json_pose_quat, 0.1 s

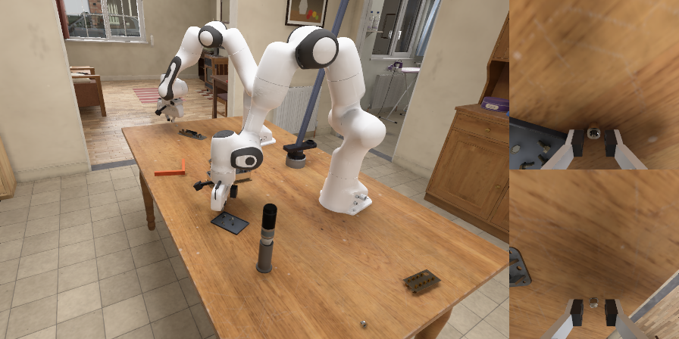R 427 -754 54, 0 0 -100, 48 -88 0, 24. L 498 204 19, 0 0 -100, -62 -78 0, 22. Camera 879 1028 630, -47 -76 -45, -87 50 6
{"right": {"position": [0.427, -0.754, 0.054], "rotation": [0.001, -0.969, -0.246, 0.001], "gripper": 0.024}, "left": {"position": [0.498, 0.204, 0.019], "rotation": [0.002, 0.944, -0.331, -0.001], "gripper": 0.022}}

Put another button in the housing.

{"right": {"position": [0.428, -0.754, 0.054]}, "left": {"position": [0.498, 0.203, 0.019], "rotation": [0.002, 0.945, -0.327, -0.001], "gripper": 0.000}}
